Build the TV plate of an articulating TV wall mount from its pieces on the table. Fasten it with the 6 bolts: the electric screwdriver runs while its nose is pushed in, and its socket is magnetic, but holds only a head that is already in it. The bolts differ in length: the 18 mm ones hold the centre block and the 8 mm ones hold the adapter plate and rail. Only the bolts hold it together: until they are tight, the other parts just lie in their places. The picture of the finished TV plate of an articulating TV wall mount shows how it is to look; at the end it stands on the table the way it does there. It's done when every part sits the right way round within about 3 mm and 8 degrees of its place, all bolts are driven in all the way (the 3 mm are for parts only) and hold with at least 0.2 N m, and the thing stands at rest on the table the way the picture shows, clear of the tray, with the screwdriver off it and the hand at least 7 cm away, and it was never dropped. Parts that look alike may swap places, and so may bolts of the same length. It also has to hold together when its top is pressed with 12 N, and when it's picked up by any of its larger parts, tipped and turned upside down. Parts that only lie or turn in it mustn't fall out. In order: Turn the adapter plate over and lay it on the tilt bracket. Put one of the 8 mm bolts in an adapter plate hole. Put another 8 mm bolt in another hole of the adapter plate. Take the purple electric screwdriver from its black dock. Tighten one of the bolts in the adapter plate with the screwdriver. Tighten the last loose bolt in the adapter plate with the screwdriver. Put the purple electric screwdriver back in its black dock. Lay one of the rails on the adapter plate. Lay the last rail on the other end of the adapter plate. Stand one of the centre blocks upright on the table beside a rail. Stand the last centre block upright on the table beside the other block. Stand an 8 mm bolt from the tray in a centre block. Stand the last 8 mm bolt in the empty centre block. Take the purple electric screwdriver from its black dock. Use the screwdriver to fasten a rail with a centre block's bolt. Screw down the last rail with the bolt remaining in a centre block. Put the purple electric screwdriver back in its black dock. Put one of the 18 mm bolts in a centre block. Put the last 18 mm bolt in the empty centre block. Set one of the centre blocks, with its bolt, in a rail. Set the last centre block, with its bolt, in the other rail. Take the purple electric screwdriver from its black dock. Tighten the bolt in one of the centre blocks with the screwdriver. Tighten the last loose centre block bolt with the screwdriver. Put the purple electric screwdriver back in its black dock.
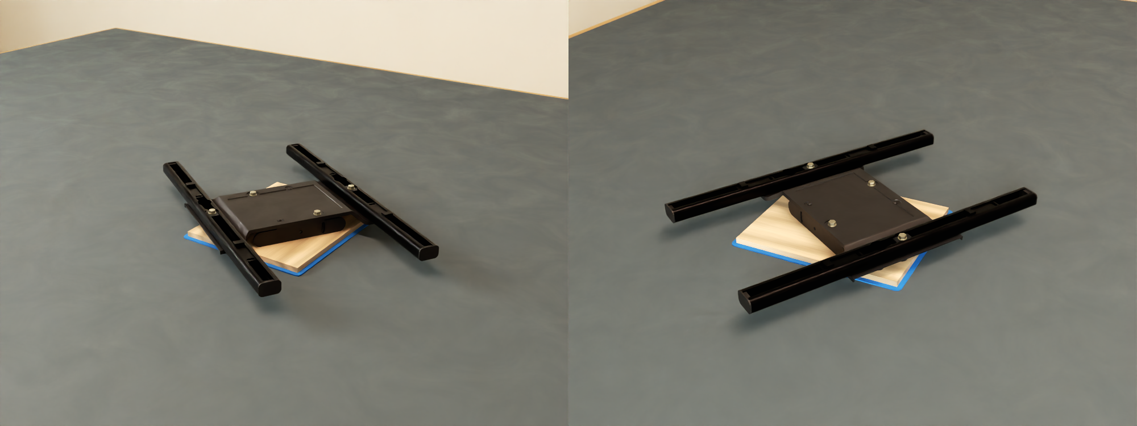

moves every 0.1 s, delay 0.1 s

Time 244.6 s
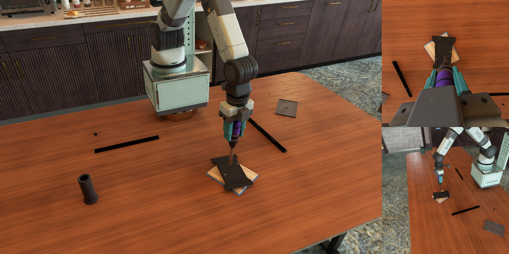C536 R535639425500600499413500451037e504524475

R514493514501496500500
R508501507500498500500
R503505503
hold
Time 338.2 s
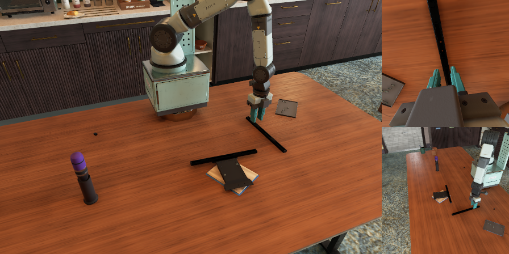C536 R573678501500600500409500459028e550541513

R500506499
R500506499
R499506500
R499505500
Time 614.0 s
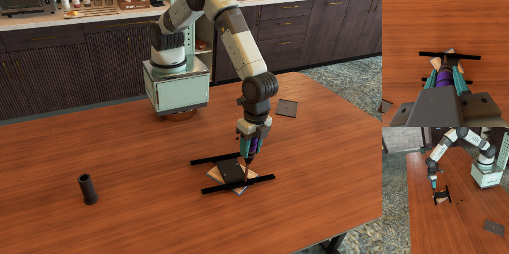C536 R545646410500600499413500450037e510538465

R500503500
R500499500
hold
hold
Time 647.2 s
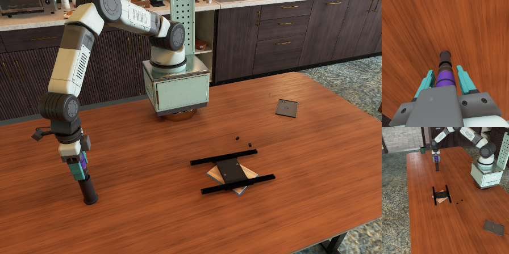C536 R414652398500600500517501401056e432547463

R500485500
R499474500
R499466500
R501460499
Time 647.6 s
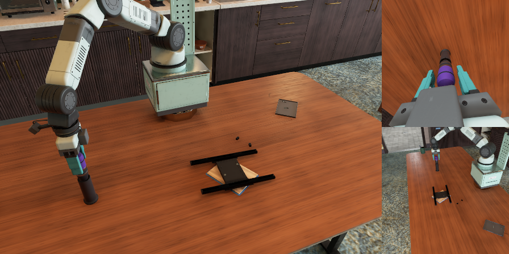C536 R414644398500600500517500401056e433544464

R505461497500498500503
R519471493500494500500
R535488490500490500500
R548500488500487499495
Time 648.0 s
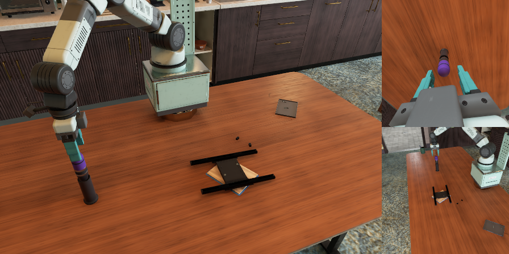C536 R419631397499600500523500403059e436537468

R551506486500486500494
R552508486500486500500
R554508486500485500500
R553508488500485500500
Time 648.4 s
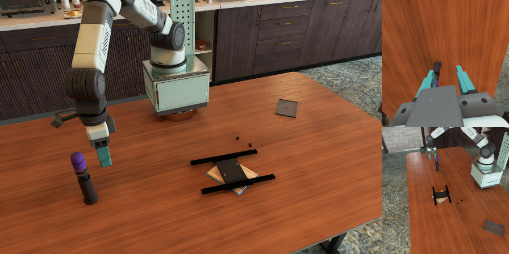C536 R440633391500600500541500409053e444537464

R552509490500486500497
R553509492500486499500
R553508494500485499500
R551508496500486500500
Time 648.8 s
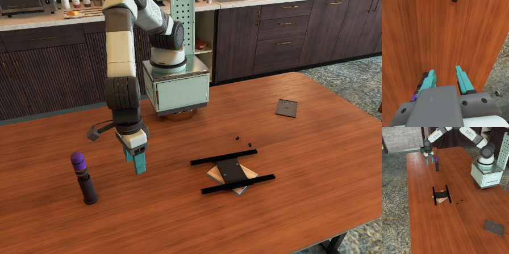C536 R462637387500600500560500420050e453539459

R552509499500486500500
R554509501500485500500
R554507502500485500497
R553506504499486500507
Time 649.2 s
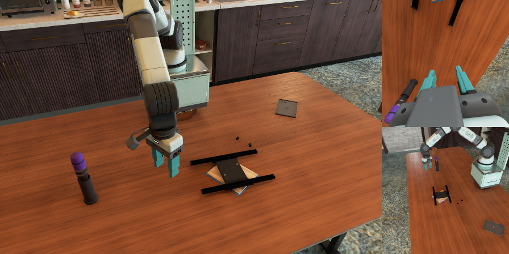C536 R484640387500600500575500434050e462541455

R552506506499486500505
R551506509500486500500
R551507511500485500500
R550508513500485499500
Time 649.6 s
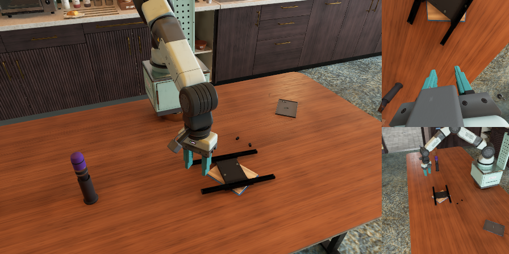C536 R505643390499600500587500451045e473543453

R551508516500485499500
R549508518500486500500
R550509520500486500497
R549508521500486500507
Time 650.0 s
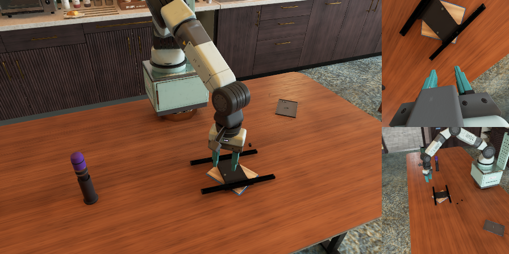C536 R526646397500600500596500470042e483544452

R549507521500486500500
R550507522500485500500
R547507522500485500497
R548509526500485500507
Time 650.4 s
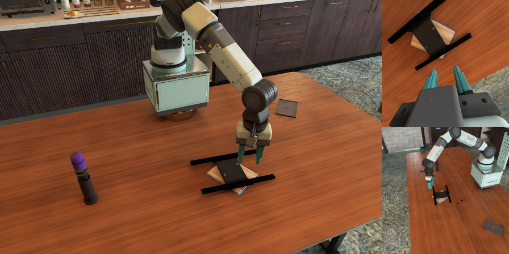C536 R547649406500600500600500491042e495547453

R545510527500486500500
R543510530500486499500
R541509532500485499500
R540508535500485500500
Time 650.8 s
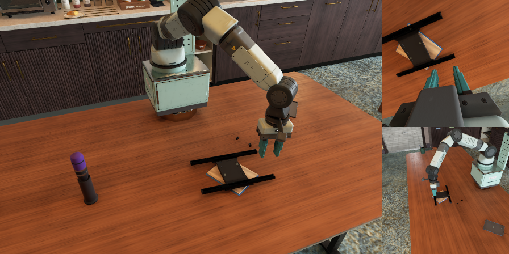C536 R565653417500600500599500511039e506551455

R539508537500486500497
R538508537500486500500
R538508538500486500495
R538507540500485500500
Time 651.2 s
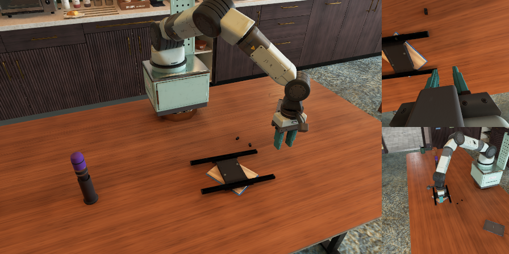C536 R581657433500600500595500532034e517553459

R535507541500485500500
R532508542500486500500
R531509544500486500500
R528508543500486499500
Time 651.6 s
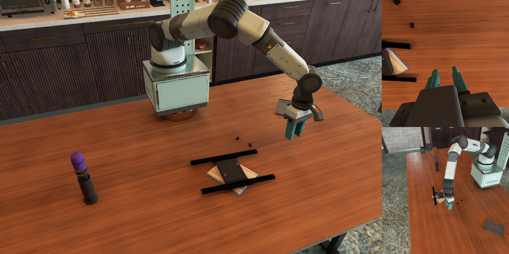C536 R595660450500600499586501551034e528556465

R526508544500485499497
R524508546501485500507
R523507546500486500500
R522507547500486500500
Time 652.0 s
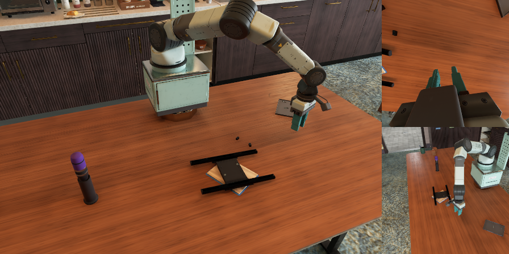C536 R606663469500600500573500568031e537559472

R520507549500486500500
R518507549500486500500
R515507550500485500496
R514508552500485500500
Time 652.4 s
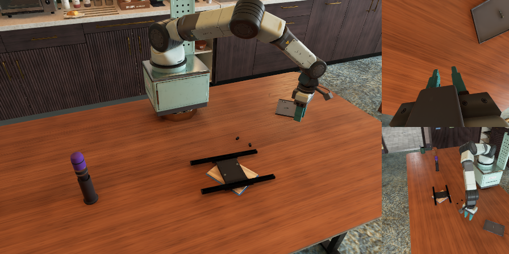C536 R614666489500600499558500581031e546561480

R513509552500485500495
R511509552500486500500
R509509554501486500500
R509509554501486500500
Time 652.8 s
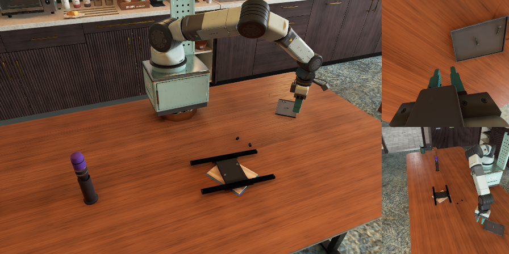C536 R619670511500600500540501592026e553565491

R508508550500486500500
R507509546500488499503
R505512535500490499500
R504515522500494500495
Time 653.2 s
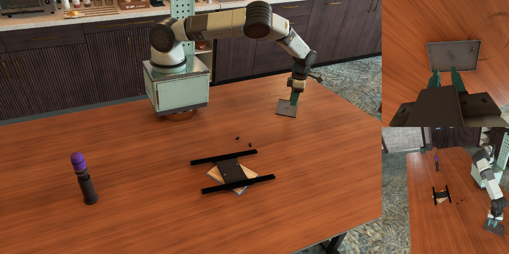C536 R622673531500600500522500598029e559569502

R502515510
R500511502
R500504500
hold
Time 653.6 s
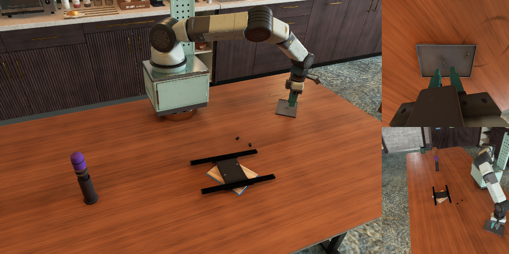C536 R622678535500600500519500598024e562573506

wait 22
R500500500500500500487
R500502500500499500500
R501504500
R501506500
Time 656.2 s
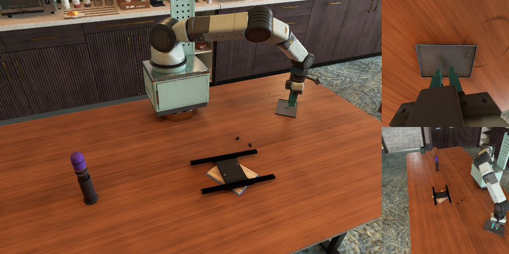C536 R623679535500600500518500598013e562574506

R501506501500499500500
R501506501
R501506500
R500506500
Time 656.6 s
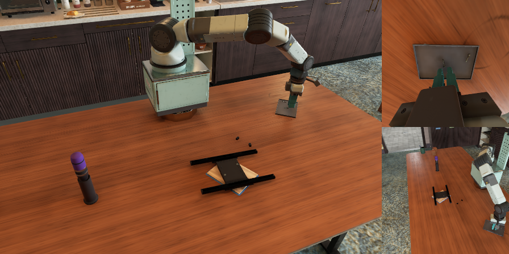C536 R623681535500600500517500599011e562576507

R500506500
R500505500
R500504500
R500503500
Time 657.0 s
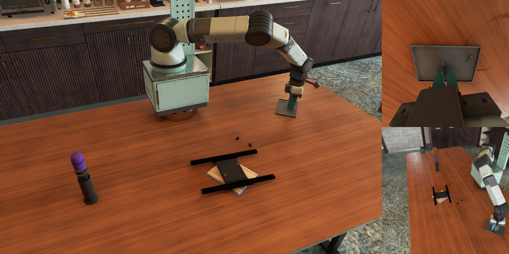C536 R623684535500600500517500599011e563578507

R500502500
R500502500
R500502500
R500503500
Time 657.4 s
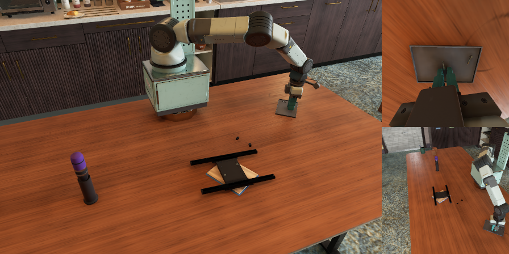C536 R623685535500600500517500599011e563578507

R500500500
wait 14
R500500500500500500489
hold
hold
hold
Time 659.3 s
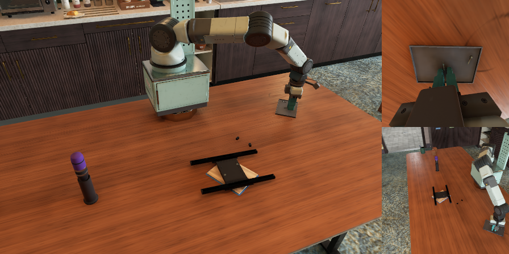C536 R623685535500600500517500599006e563578507

hold
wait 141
R500495500
R500488499
R499480494499503497500
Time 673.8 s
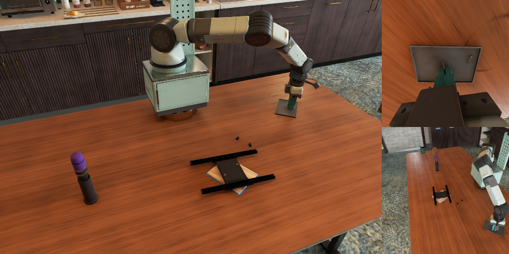C536 R623683535500600500517500599006e563578507

R496475487497507494500
R492471479496511491500
R489469475495513490500
R488468472495515489500
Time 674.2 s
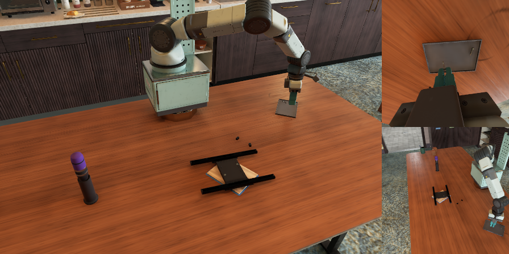C536 R621673529510599495528502596006e559565505

R489467472494515488500
R489468471494515488500
R489469472494514489500
R488473471493515489500
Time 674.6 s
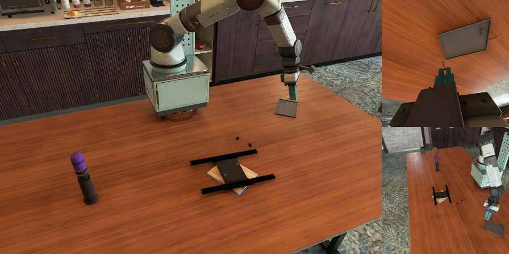C536 R616660517524596484548503588006e551545507

R487476471492515489500
R486480471492515490500
R486483471491515490500
R484487472490515491500
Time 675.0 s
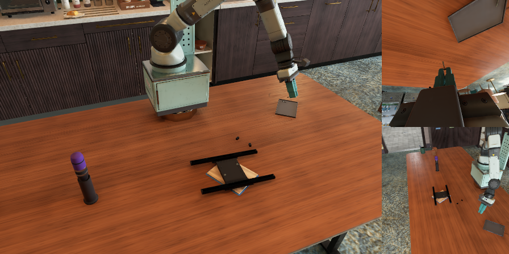C536 R611650505533589468566502576006e545532517

R483490473490515491500
R483493473490515492500e499498509
R482496475489515492500
R481499475489515493500
